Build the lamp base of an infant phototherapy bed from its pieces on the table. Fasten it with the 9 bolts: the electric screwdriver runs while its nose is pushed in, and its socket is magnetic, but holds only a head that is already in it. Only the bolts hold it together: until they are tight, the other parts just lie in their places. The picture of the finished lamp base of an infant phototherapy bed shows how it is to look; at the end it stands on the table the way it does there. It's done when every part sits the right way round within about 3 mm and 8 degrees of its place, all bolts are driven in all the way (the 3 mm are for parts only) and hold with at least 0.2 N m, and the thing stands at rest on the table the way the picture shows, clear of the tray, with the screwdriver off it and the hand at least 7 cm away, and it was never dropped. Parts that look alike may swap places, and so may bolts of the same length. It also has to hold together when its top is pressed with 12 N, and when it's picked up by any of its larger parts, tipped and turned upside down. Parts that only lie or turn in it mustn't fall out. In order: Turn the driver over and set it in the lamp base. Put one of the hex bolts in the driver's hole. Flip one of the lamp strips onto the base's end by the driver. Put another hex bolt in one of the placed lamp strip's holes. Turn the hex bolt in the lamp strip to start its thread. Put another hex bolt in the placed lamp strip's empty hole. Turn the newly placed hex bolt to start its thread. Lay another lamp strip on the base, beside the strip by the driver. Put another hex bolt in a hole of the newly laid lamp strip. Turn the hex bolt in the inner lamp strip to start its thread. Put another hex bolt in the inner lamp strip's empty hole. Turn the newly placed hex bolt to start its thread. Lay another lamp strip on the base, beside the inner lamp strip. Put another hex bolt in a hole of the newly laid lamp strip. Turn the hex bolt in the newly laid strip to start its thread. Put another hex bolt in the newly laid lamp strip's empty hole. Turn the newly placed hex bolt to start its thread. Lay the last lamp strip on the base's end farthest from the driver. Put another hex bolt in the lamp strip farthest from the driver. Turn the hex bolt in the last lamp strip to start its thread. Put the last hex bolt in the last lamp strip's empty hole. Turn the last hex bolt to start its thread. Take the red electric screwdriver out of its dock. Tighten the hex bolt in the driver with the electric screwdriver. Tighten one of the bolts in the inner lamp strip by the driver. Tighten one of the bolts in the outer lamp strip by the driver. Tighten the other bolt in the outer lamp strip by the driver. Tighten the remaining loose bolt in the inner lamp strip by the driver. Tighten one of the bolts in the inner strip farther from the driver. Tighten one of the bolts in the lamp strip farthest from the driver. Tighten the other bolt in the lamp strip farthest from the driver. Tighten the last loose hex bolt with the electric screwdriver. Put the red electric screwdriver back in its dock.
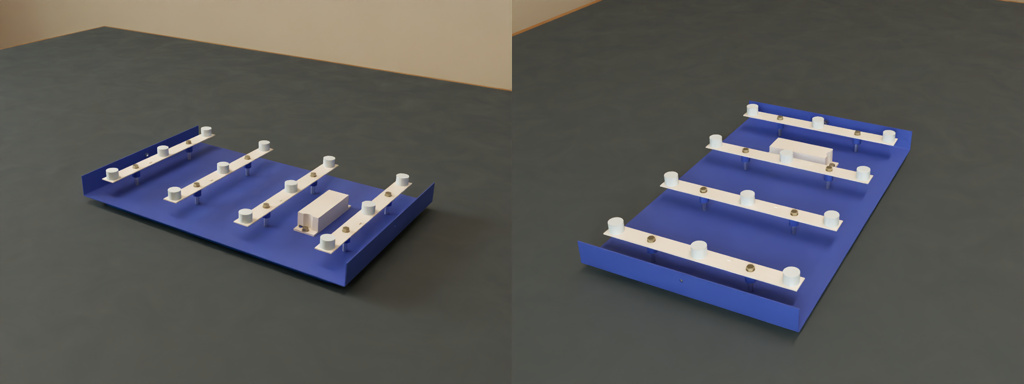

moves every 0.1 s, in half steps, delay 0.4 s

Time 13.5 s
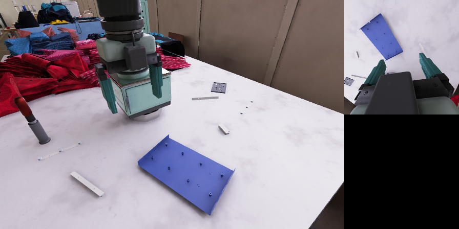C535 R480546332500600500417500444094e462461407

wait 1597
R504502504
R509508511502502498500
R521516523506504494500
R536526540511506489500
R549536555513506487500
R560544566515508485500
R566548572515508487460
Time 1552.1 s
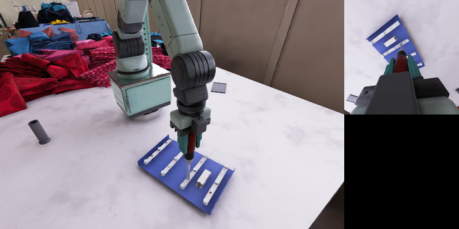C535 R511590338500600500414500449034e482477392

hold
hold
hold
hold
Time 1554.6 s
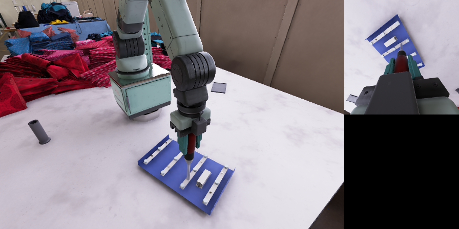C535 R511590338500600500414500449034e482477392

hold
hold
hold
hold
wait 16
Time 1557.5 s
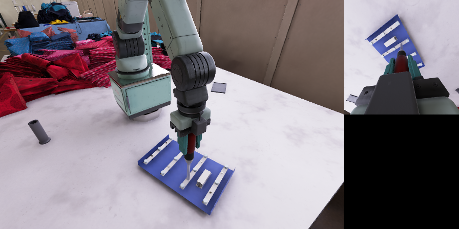C535 R511590338500600500414500449034e482477392

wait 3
R500504500
R500498500
R502486498
R504472496
R523466481
R548476463
R567490448
R570498444
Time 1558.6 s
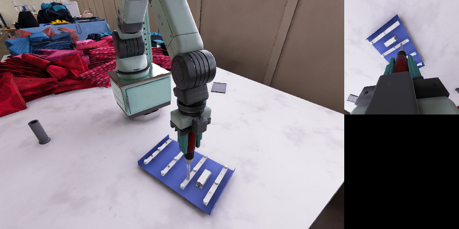C535 R511588338500600500414500449034e482476393

R555506455
R532514476
R513516489
R504510496
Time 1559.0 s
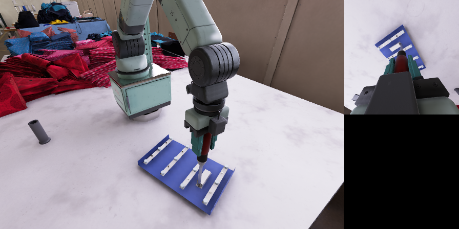C535 R521585330500600500414500449034e486481390

R502506498
R500504500
R500504500
R500504500
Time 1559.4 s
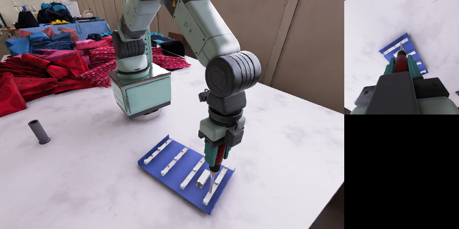C535 R528587325500600500414500449034e491488386

R500508500
R500512502
R500512502
R500510502
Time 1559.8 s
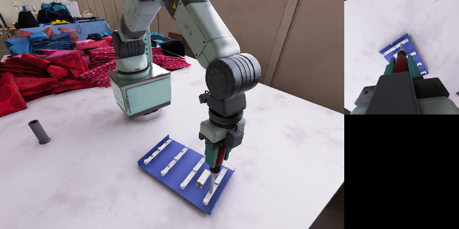C535 R528588325500600500414500449034e491489385

hold
R498508500
hold
hold
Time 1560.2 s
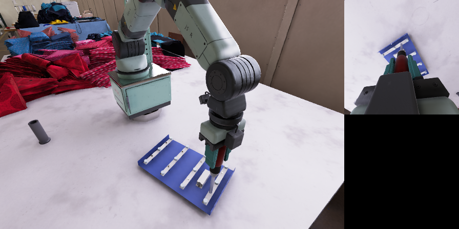C535 R528589325500600500414500449034e491489385

R500508502
hold
hold
hold
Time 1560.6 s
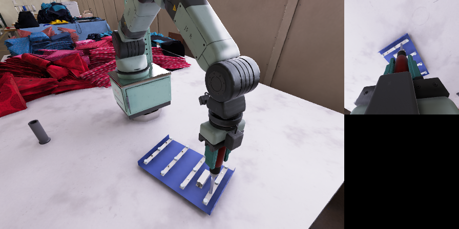C535 R528589325500600500414500449034e491490385

R500508500
hold
hold
hold
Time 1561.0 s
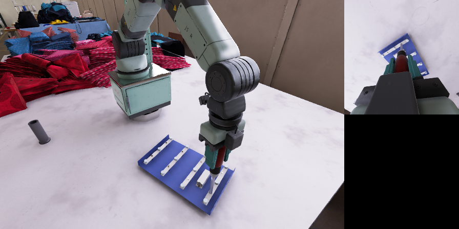C535 R528589325500600500414500449034e491489385

hold
hold
hold
hold
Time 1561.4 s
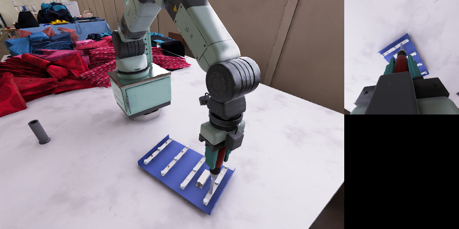C535 R528590325500600500414500449034e491490385

hold
R500508502
hold
hold
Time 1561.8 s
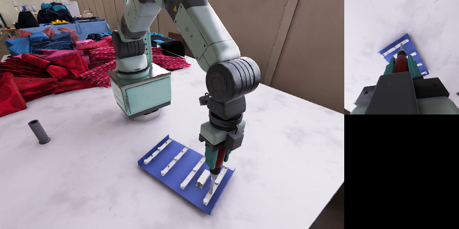C535 R528590325500600500414500449034e491490385

R500506500
hold
hold
hold
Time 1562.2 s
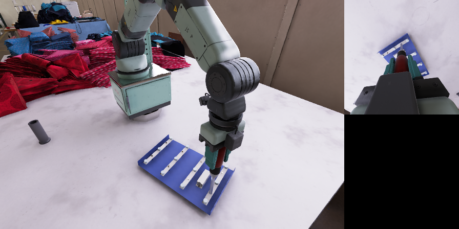C535 R528590325500600500414500449034e491490385

hold
R500508500
hold
hold
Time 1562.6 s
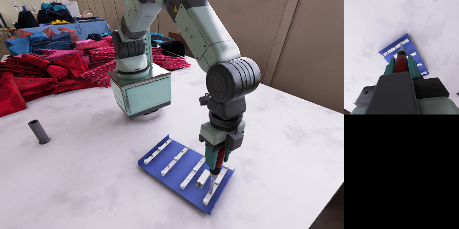C535 R528590325500600500414500449034e491490385

hold
hold
hold
hold
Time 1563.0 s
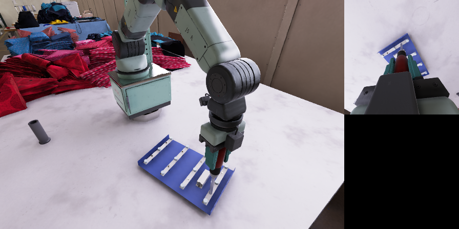C535 R528590325500600500414500449034e491490385

hold
hold
hold
hold
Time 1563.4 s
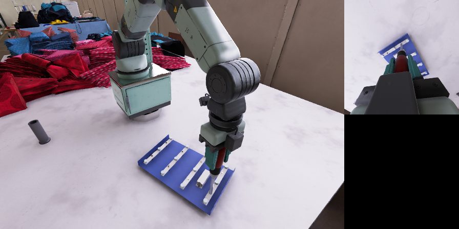C535 R528590325500600500414500449035e491490385

hold
hold
hold
hold
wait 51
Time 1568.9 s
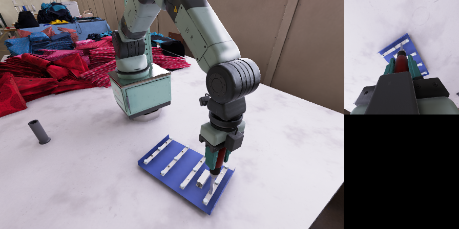C535 R528590325500600500414500449035e491490385

hold
hold
hold
hold
hold
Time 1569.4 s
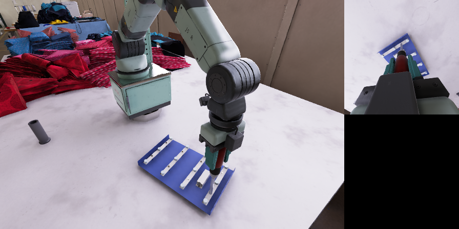C535 R528590325500600500414500449035e491490385

hold
hold
hold
hold
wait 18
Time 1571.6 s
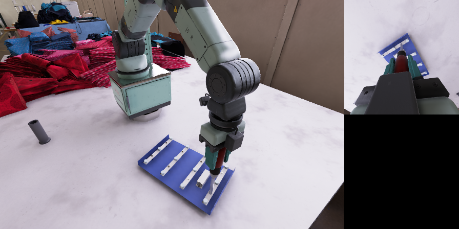C535 R528590325500600500414500449035e491490385

hold
R500504500
R500500502
R500488502
R500474504
R511468517
R526474534
R543486553
R550492561
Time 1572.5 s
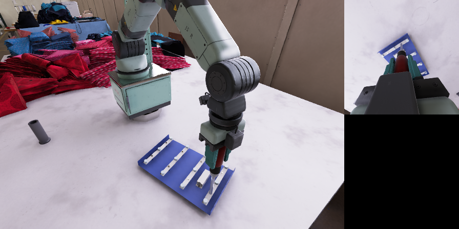C535 R528588325500600500414500449035e491489386

R550498563
R543502555
R526508536
R511512517
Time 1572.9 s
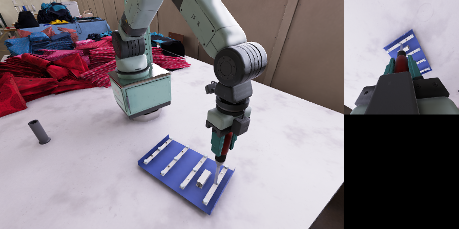C535 R534585333500600500414500449035e493485390

R502512502
R500510500
R500506500
R500504500
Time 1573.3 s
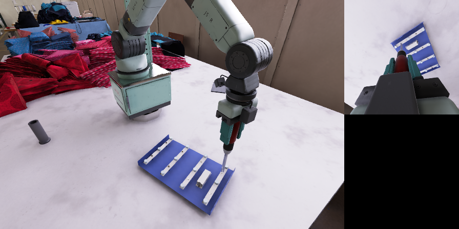C535 R541586343500600500414500449035e497483395

R500504500
R500504500
R500508500
R500514498
